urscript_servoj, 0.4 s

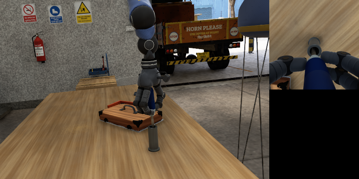R joints 84 21 -110 93 -68 -7 135, 739 -27 920, 1 0 -100, 89 46 1, 21, tips 0 -23 157, 15 20 159, -15 21 160. Torso joints 902. Base. Camera 1111 776 1222, -35 -91 -23, -92 37 -8
servoj([1.4735, 0.3578, -1.9216, 1.6310, -1.1900, -0.1272, 2.3606])
rq_move(220)
set_thumb([0.000, -0.023, 0.157])
set_index([0.015, 0.020, 0.159])
set_middle([-0.015, 0.021, 0.160])
set_torso([0.902])
set_base([0.000, 0.000, 0.0000])

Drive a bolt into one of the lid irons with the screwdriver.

servoj([1.5229, 0.3720, -1.8866, 1.6756, -1.2457, -0.0885, 2.3911])
rq_move(245)
set_thumb([0.000, -0.008, 0.150])
set_index([0.015, 0.008, 0.154])
set_middle([-0.015, 0.008, 0.153])
set_torso([0.910])
set_base([0.000, 0.000, 0.0001])
